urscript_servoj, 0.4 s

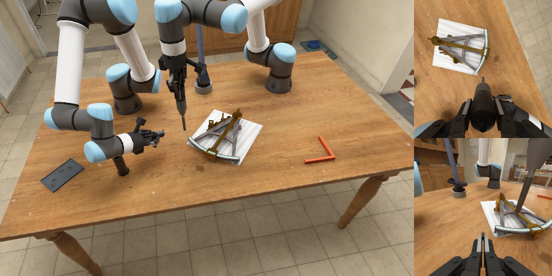R joints -17 21 111 69 57 14, 430 -256 875, -55 73 -40, 79 62 4, 2. L joints 45 25 62 87 90 109, 442 -147 1090, 0 1 -100, 90 -44 0, 37. Camera 1204 -165 1625, -69 10 -72, 17 98 -3
servoj([-0.2904, 0.3578, 1.9436, 1.2117, 0.9938, 0.2373]) # right
rq_move(249) # right
servoj([0.7835, 0.4313, 1.0856, 1.5200, 1.5772, 1.8983]) # left
rq_move(145) # left

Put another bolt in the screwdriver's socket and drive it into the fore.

servoj([-0.1514, 0.5326, 1.8160, 1.0651, 0.8358, 0.1852]) # right
rq_move(254) # right
servoj([0.7834, 0.4307, 1.0831, 1.5171, 1.5772, 1.8976]) # left
rq_move(175) # left
